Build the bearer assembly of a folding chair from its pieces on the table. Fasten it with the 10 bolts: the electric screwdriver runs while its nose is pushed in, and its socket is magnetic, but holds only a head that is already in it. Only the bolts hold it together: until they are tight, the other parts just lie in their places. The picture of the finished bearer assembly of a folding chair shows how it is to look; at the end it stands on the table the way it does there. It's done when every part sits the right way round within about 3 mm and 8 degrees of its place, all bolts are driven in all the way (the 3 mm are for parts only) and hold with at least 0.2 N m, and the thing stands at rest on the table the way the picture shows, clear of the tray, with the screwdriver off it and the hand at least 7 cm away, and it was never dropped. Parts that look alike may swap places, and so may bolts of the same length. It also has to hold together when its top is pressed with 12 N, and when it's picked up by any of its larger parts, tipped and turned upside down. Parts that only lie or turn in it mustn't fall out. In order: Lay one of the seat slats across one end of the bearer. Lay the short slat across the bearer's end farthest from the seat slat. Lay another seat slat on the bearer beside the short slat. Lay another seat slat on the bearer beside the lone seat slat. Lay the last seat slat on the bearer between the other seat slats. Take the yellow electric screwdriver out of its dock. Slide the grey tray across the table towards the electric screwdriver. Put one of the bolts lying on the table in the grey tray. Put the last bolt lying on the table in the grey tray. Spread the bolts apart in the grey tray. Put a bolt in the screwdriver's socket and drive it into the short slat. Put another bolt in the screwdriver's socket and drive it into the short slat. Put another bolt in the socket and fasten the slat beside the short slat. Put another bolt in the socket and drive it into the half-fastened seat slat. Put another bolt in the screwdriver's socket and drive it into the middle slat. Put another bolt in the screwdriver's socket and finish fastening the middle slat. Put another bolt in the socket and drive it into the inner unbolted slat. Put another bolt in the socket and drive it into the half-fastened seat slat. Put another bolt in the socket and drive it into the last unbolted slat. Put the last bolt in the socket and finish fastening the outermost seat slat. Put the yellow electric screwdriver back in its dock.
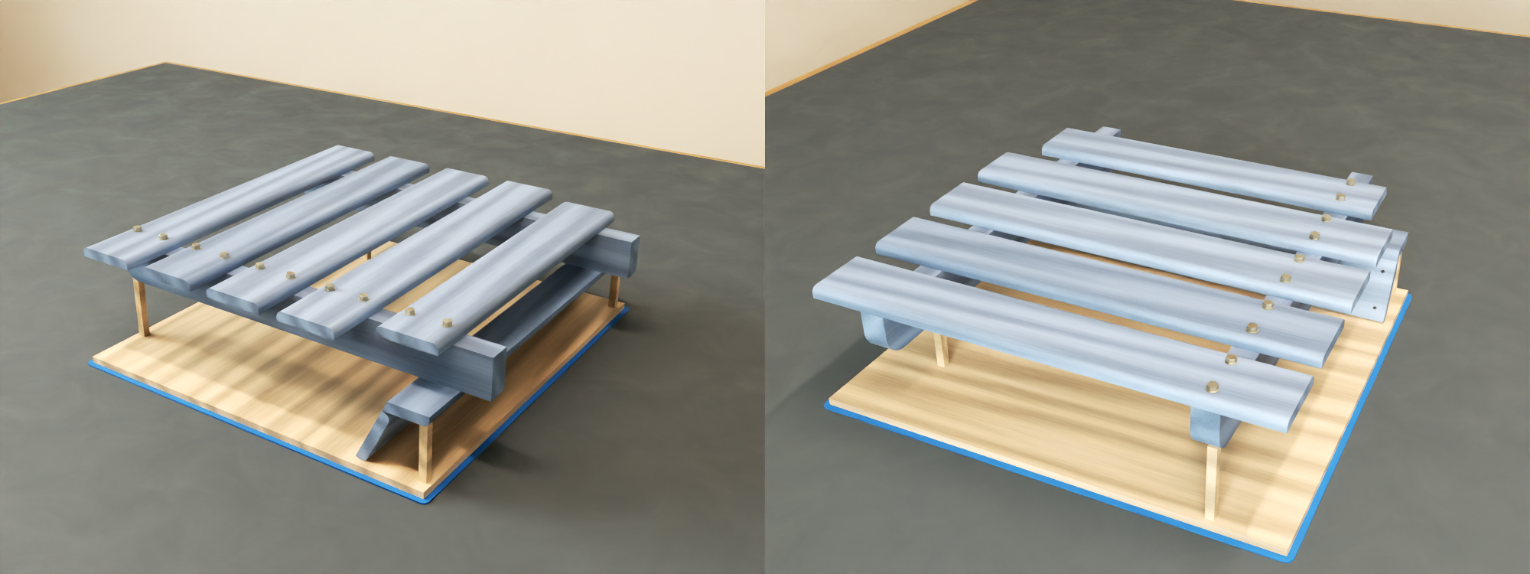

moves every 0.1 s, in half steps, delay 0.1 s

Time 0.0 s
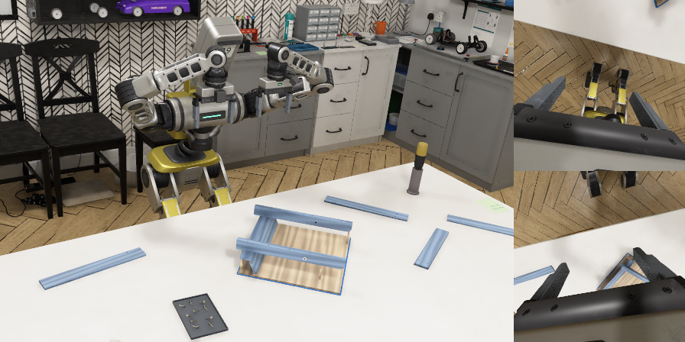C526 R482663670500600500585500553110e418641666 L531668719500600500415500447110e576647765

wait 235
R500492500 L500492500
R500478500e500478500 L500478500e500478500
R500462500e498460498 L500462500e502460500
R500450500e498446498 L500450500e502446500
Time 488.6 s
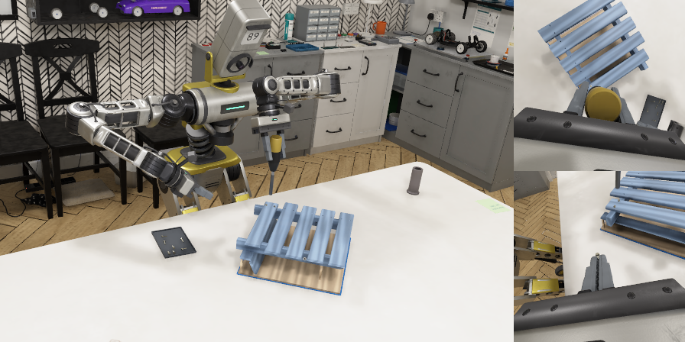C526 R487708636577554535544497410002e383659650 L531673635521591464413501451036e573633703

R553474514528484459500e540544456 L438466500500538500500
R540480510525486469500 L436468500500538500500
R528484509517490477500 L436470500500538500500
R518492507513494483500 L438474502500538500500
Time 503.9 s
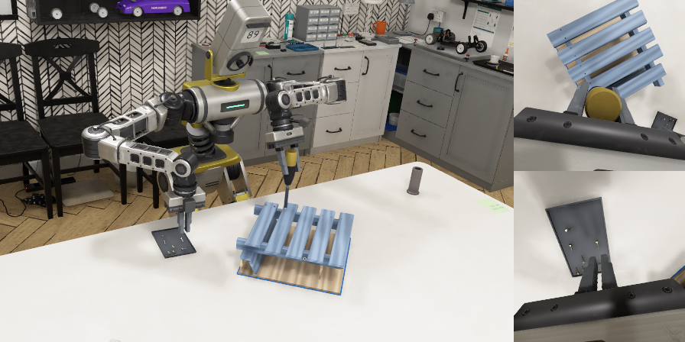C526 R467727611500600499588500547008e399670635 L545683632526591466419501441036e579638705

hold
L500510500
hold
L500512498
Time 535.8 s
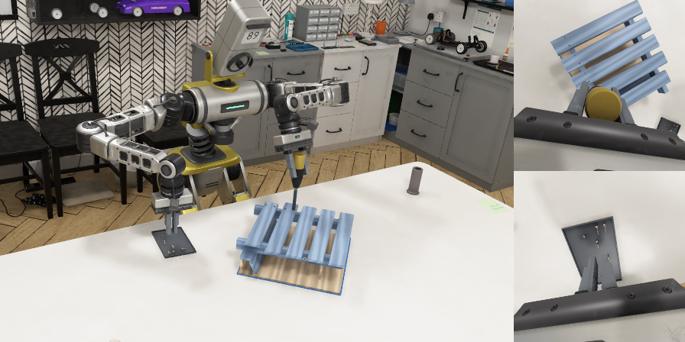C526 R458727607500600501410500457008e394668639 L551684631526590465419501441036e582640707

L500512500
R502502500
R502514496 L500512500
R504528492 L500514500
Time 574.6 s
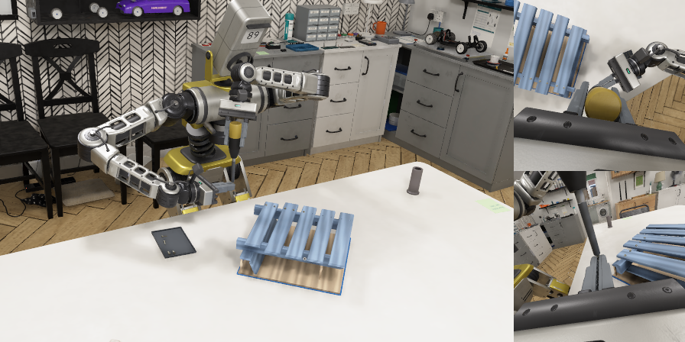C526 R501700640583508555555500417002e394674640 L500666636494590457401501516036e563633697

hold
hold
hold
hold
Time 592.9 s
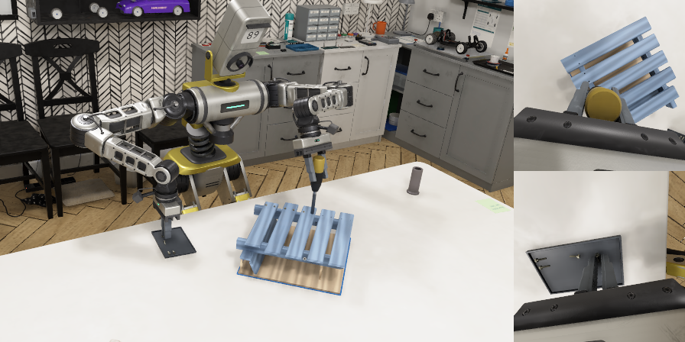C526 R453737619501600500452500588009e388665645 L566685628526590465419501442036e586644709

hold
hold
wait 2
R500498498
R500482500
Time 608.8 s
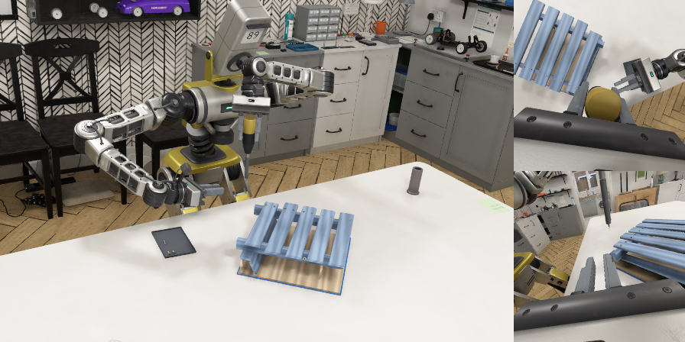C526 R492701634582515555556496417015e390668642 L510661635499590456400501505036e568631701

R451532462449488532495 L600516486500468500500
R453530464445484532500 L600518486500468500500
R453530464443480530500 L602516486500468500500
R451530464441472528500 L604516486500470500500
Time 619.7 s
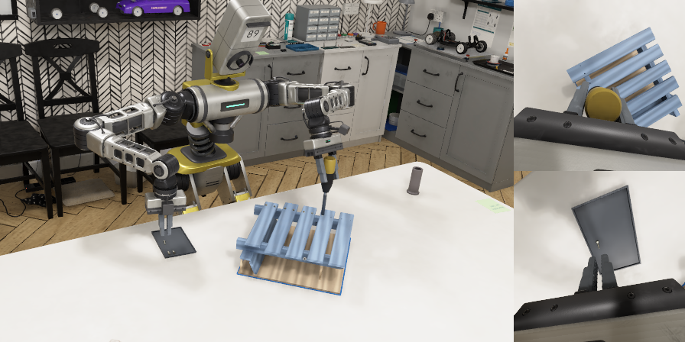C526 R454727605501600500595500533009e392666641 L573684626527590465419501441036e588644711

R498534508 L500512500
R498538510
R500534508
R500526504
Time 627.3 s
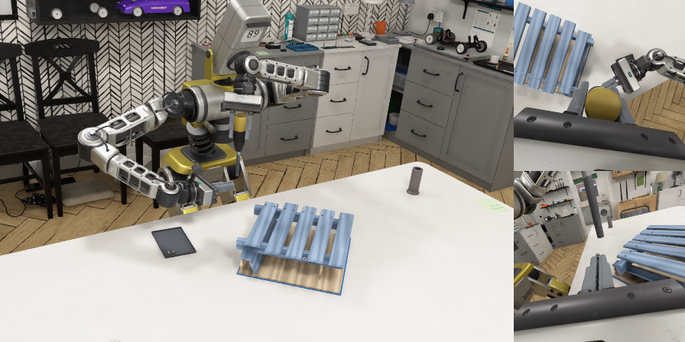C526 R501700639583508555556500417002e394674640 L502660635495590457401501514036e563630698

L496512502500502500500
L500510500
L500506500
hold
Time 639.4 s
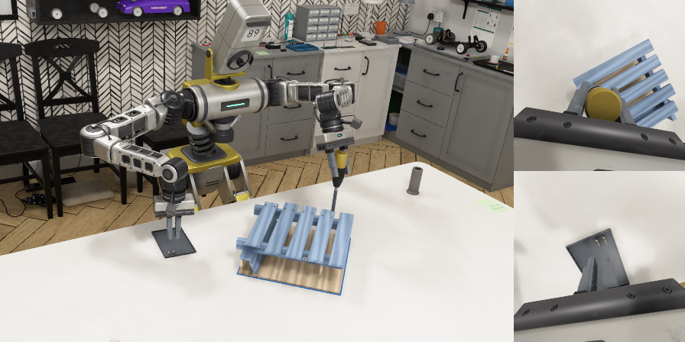C526 R461727602500600501404500473010e397669636 L581678624526590465419501441036e587642711

L496516502
L498512502
L500512502
L500516500
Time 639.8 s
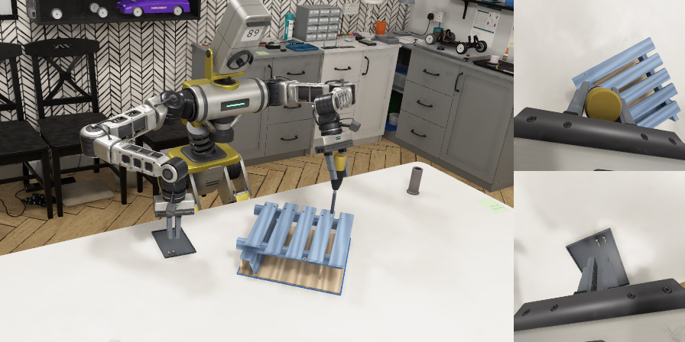C526 R460727602500600501404500473010e397669636 L580680624526590465419500441036e588643711

hold
hold
L500506498
L500504500
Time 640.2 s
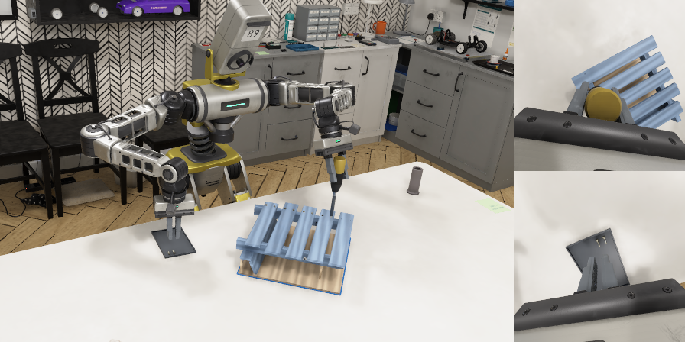C526 R461727602500600501404500473010e397669636 L580682624526590465419500441036e588644711

L500506500
L500510500
L500510500
L500510500
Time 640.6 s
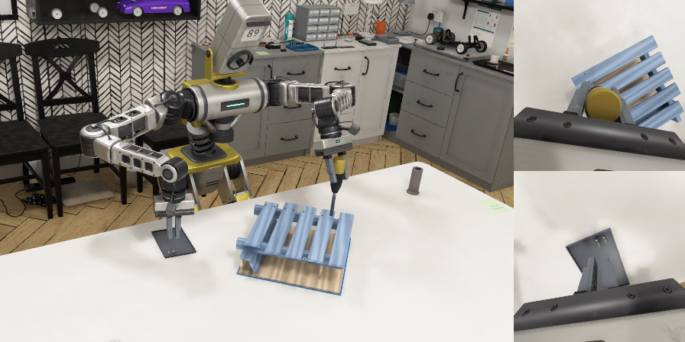C526 R460727602500600501404500473010e397669636 L580683624526590465419501441036e588644711

L500510500
hold
L500510500
hold
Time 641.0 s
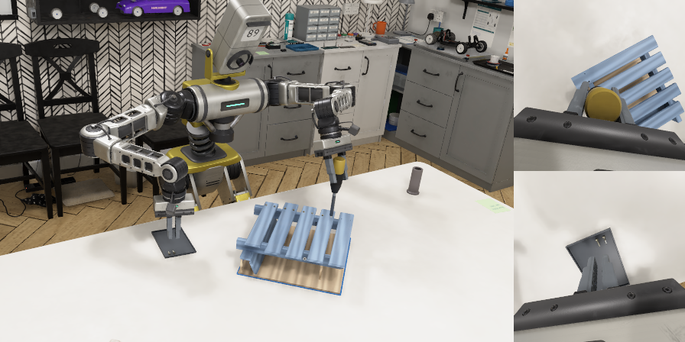C526 R460727602500600501404500473010e397669636 L580683624526590465419501441036e589644711

hold
hold
hold
L500512498
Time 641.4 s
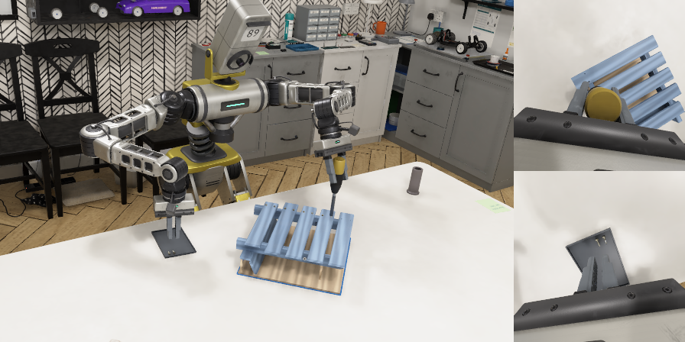C526 R460727602500600501404500473010e397669636 L580683624526590465419501441036e589644711

hold
hold
hold
L500512500
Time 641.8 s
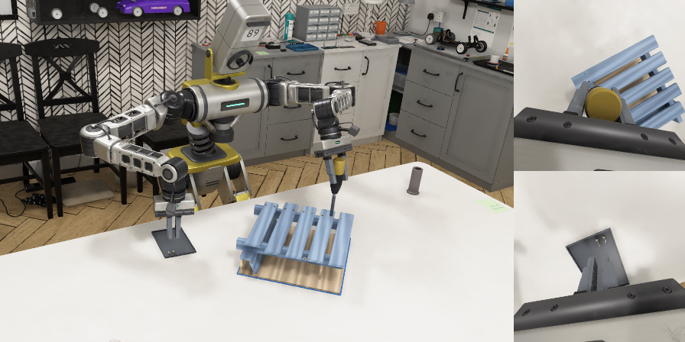C526 R460727602500600501404500473010e397669636 L580684624526590465419501441036e588644711

hold
hold
hold
L502512498
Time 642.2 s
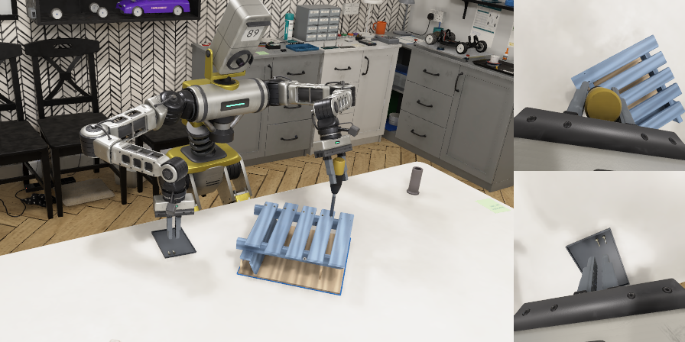C526 R460727602500600501404500473010e397669636 L580684624526590465419501441036e589644711

hold
L500512498
L500512500
L500514500
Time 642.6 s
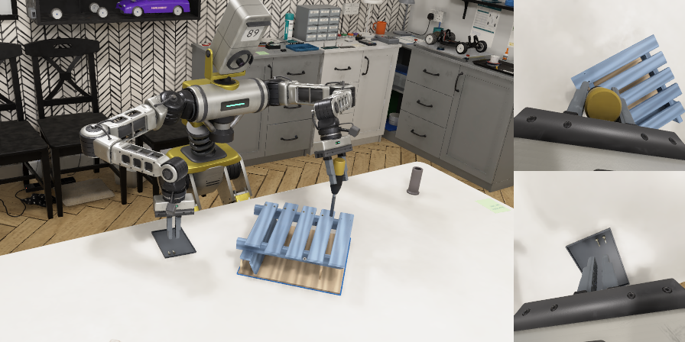C526 R460727602500600501404500473010e397669636 L580684624526590465419501441036e589644711

hold
hold
hold
hold
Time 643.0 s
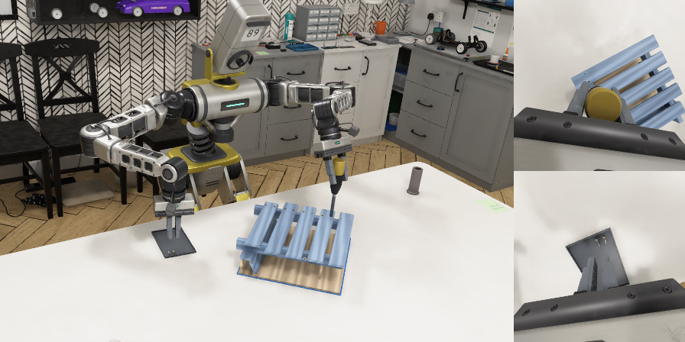C526 R460727602500600501404500473010e397669636 L580684624526590465419501441036e589645711

hold
hold
hold
hold
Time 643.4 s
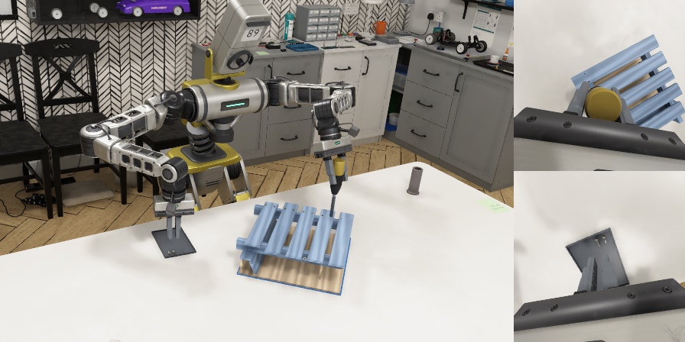C526 R460727602500600501404500473010e397669636 L580684624526590465419500441036e589645711

hold
L500514498
hold
hold
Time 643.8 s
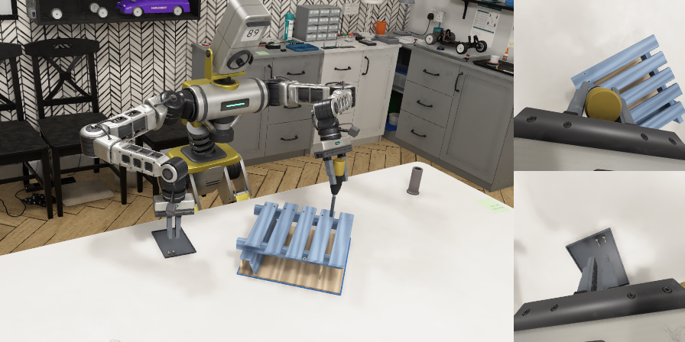C526 R460727602500600501404500473010e397669636 L580684624526590465419501441036e589645711

hold
hold
hold
hold
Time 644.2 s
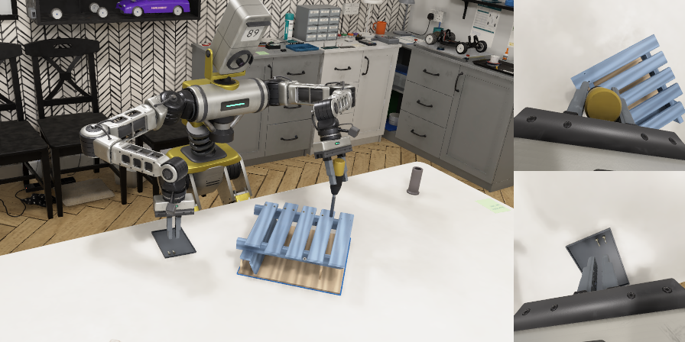C526 R460727602500600501404500473010e397669636 L580685624526590465419501441036e589645711

hold
hold
hold
L500514500
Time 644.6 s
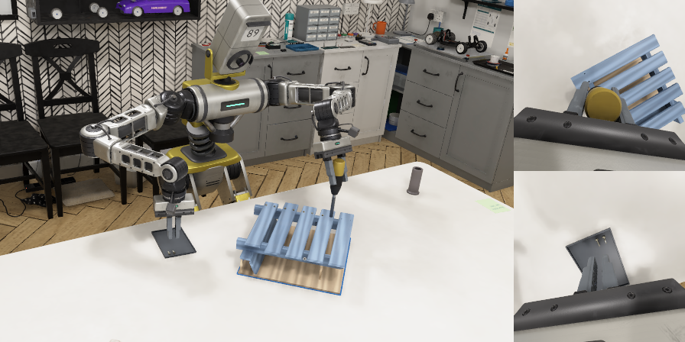C526 R460727602500600501404500473010e397669636 L580685624526590465419501441036e589645711

hold
hold
hold
hold
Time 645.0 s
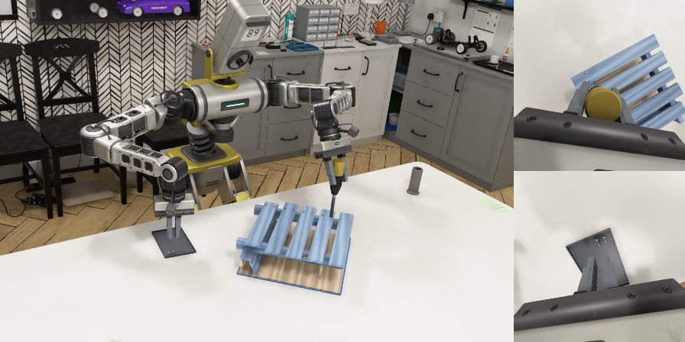C526 R460727602500600501404500473010e397669636 L580685624526590465419501441036e589645711

hold
L502514498
hold
L500514498
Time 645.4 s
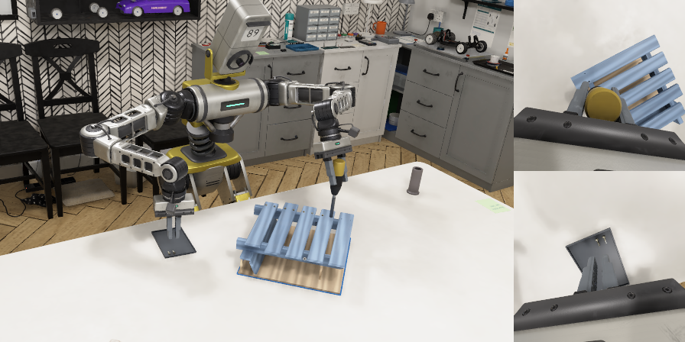C526 R460727602500600501404500473010e397669636 L580685624526590465420500441036e589645711

hold
hold
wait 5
R502510496
R504524492
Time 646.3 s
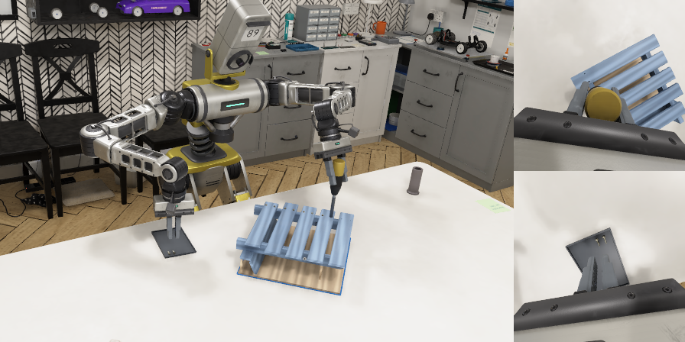C526 R460727602500600501404500473010e397669636 L580685624526590465419501441036e589645711

R504534488
R504538488
R504532490
R502524494
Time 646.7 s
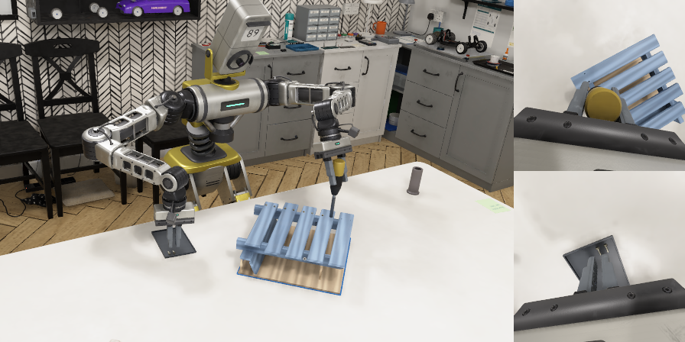C526 R461734600500600501404500473010e399671635 L580685624526590465419501441036e589645711

R500518498
R500514500
R502508500
R502508500
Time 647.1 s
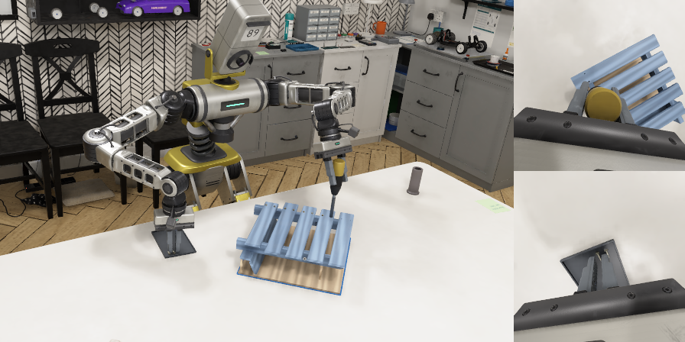C526 R461737599500600501404500473010e400672635 L580685624526590465419500441036e589645711

R502508500500500500500
L500516498
hold
hold
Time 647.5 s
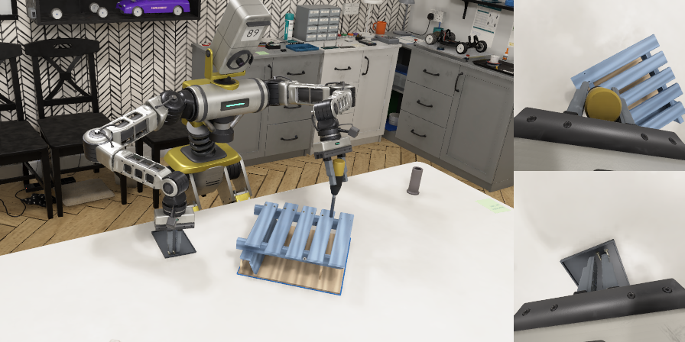C526 R461737599500600500404500473010e400672635 L580685624526590465419500441036e589645711

hold
hold
hold
hold
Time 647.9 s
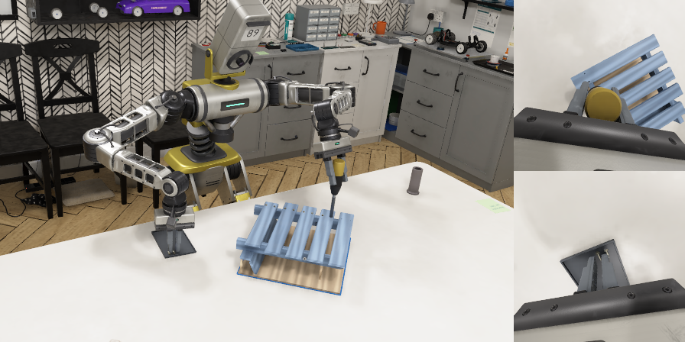C526 R461737599500600500404500473010e400672635 L580685624526590465419500441036e589645711

hold
hold
hold
hold
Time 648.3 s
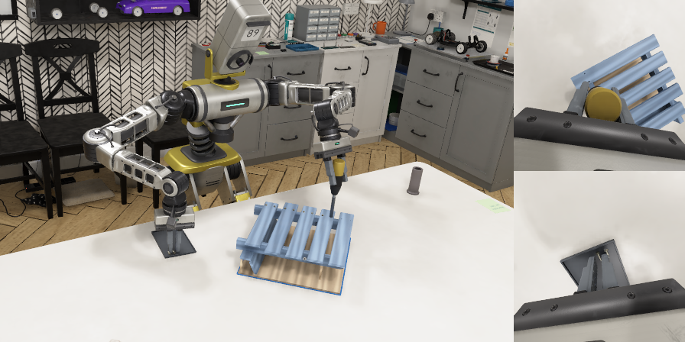C526 R461737599500600500404500473010e400672635 L580685624526590465419500441036e589645711

hold
hold
hold
hold
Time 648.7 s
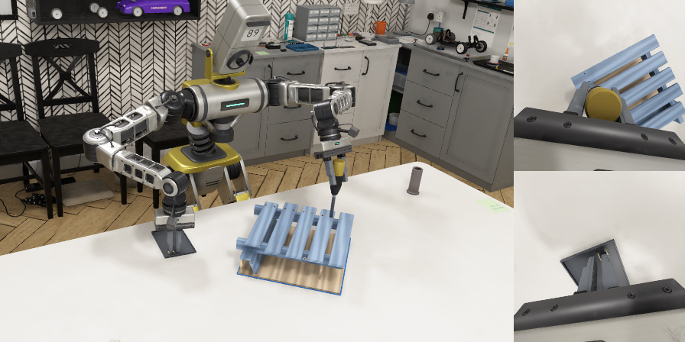C526 R461737599500600500404500473010e400672635 L580685624526590465419500441036e589645711

hold
hold
hold
hold
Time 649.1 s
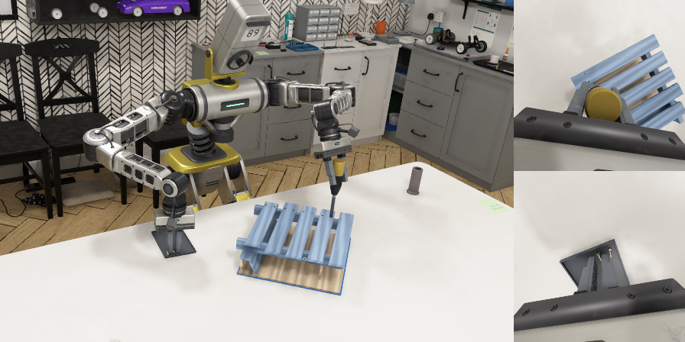C526 R461737599500600500404500473010e400672635 L580685624526590465419501441036e589645711

hold
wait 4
R500494498
R500480500
R502460502
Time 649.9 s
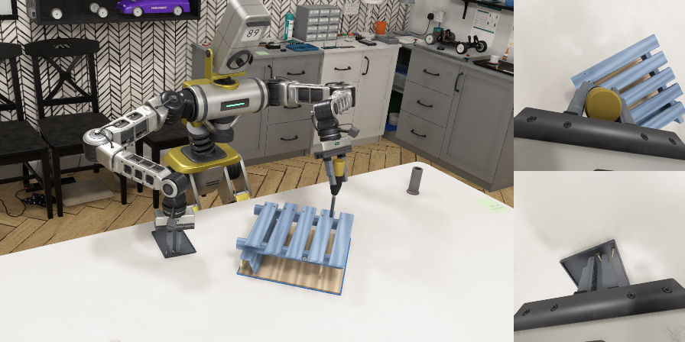C526 R461737599500600501404500473010e400672635 L580685624526590465419501441036e589645711

R500444504
R498444506
R498464508
R498486506
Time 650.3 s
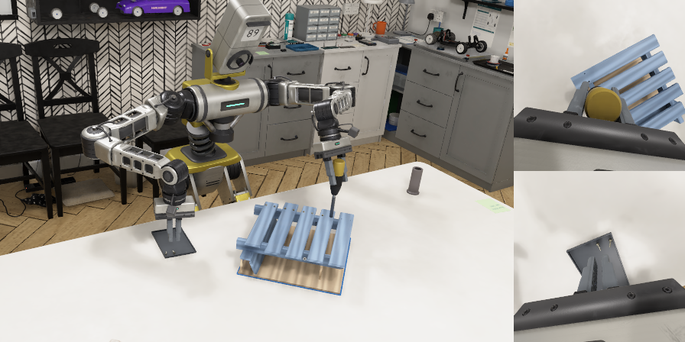C526 R461727600500600500404500473010e398669636 L580685624526590465419501441036e589645711

R500504502
R500512500
R500514498
hold
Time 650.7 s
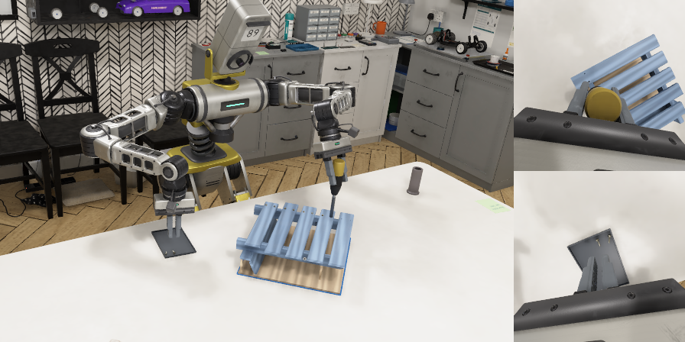C526 R461726601500600501404500473010e398669636 L580685624526590465419501441036e589645711

R502504498
hold
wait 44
R500502500500498500500
R502512492500492500500
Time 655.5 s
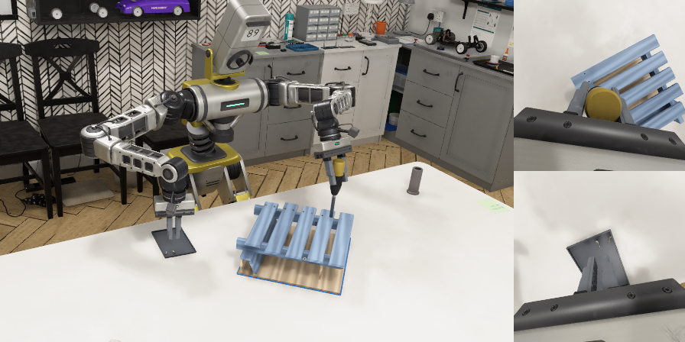C526 R461727601500600501404500473010e398669636 L580685624526590465419501441036e589645711

R503526484500484500500
R503534482500480500500
R501532484500482500500
R502526490500490500500
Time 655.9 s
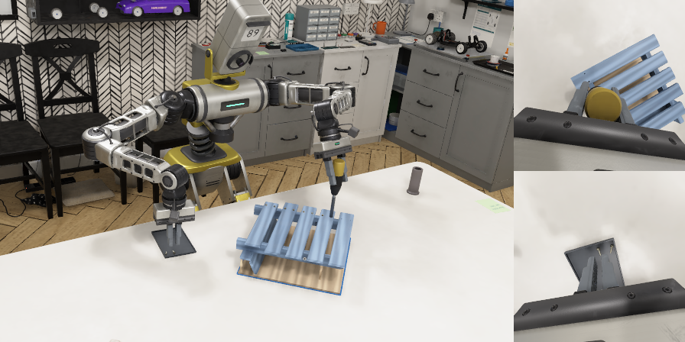C526 R461732598500600500407500462010e399671635 L580685624526590465419501441036e589645711

R502522496500494500500
R502516498
R502510498500498500500e502496496
R502506500500480500500
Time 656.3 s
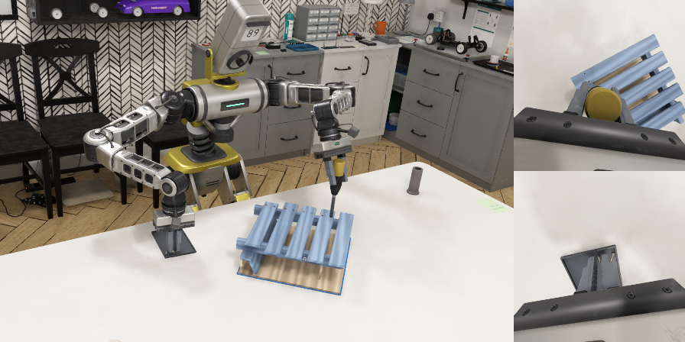C526 R461736597500600501409500458010e400672635 L580685624526590465419501441036e589645711

R502502500500458500500
R504502502500444500500
R504502502500440500500
R504502502500440500500 L500514498
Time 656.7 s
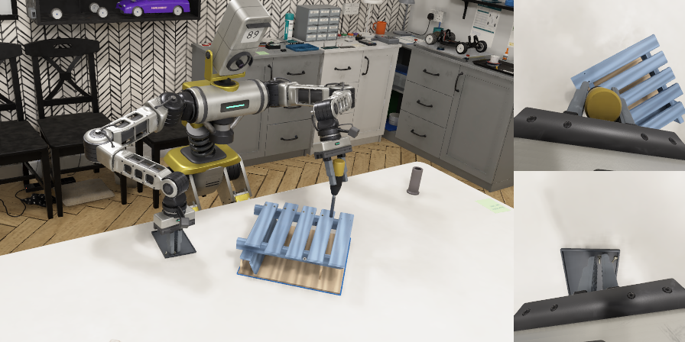C526 R462736598500600500426500432010e400672634 L580685624526590465419501441036e589646711

R504500502500442502500
R502500502500460502500
R502500500500484500500
R500498498
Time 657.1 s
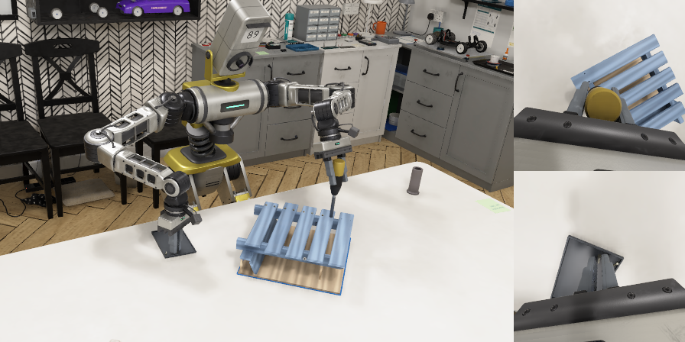C526 R462736598499600500454500411010e401672634 L580685624526590465419501441036e589645711

R500492498
R500480500500504500500
R500466502500508500500
R496452506500524500500
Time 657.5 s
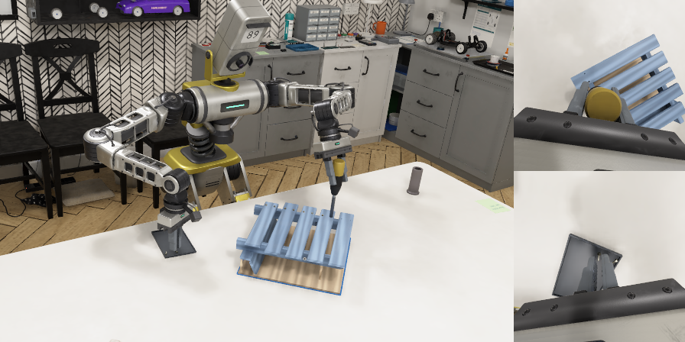C526 R462733598500600500452500412010e400671634 L580685624526590465419501441036e589645711

R490446512502540500500
R488462510502542500500
R492490508500532500500
R496508502500518500500
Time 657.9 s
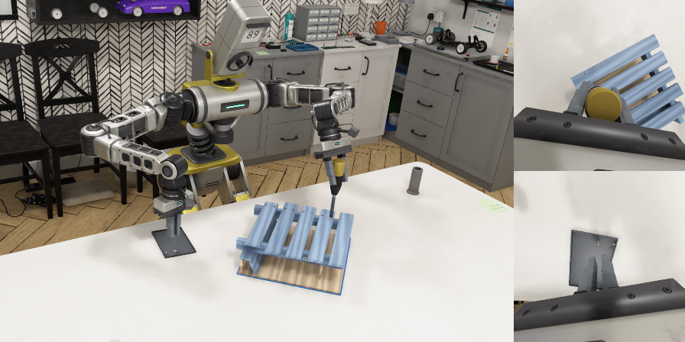C526 R460724600500600500432500427010e398669636 L580685624526590465419501441036e589645711

R498514500
R500514500
R500510500
hold
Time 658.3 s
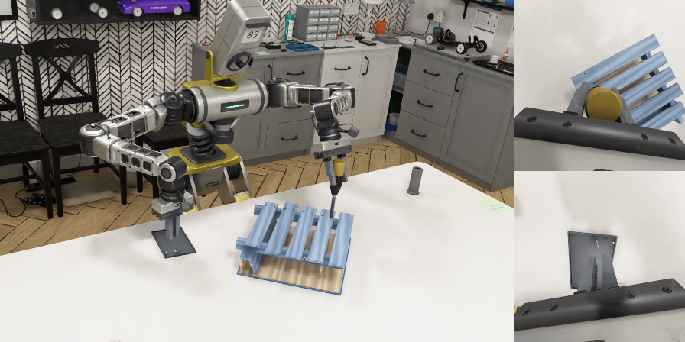C526 R460727601500600500428500431010e397669636 L580685624526590465419501441036e589645711

hold
R500502498
hold
hold
R502502500
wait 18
R502512496
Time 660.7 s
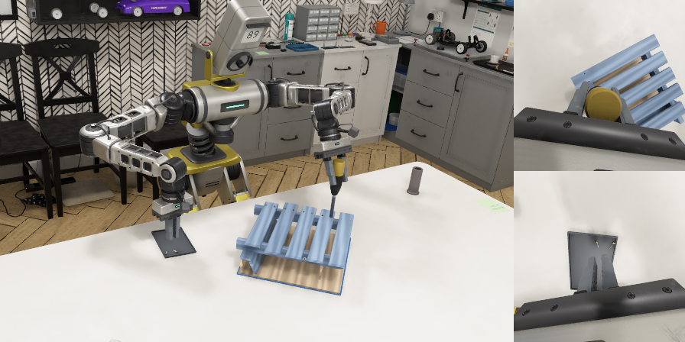C526 R460727601500600500428500431010e397669636 L580685624526590465419501441036e589645711

R506526494
R508538494
R508538494
R506532494
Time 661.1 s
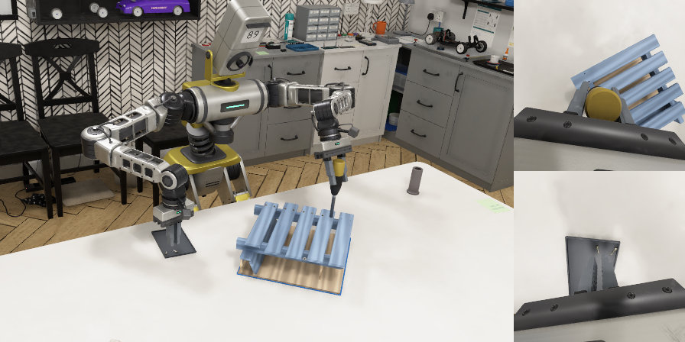C526 R461733600500600501428500431010e398670635 L580685624526590465419501441036e589645711

R506524496
R502516498
R500512498
hold
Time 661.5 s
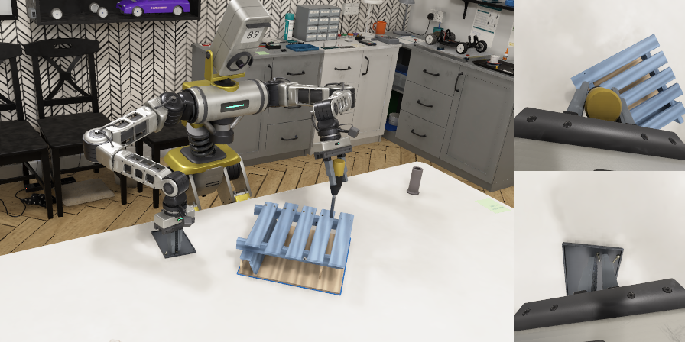C526 R462737599500600500428500431010e400672635 L580685624526590465419501441036e589645711

R502504500
R502502500
hold
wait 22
R500502500500500500490
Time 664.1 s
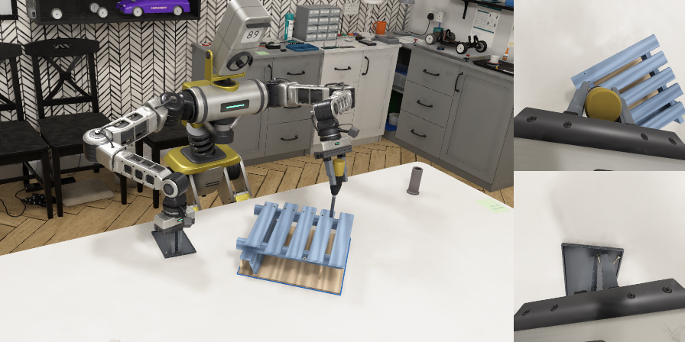C526 R462737599500600500428500431010e400672635 L580685624526590465419501441036e589645711

L502512500
L502506500
L500502498
R500498500 L500496498
